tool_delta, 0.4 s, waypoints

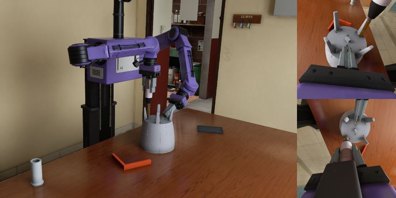R 15 330 1427, 0 100 -1, 80 0 -60, 36. L 107 459 1448, -61 57 -55, -67 0 75, 2. Base. Camera 619, 1 26 97, 100 -4 0

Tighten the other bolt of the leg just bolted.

R500500495500500500489 L497499502500499500504
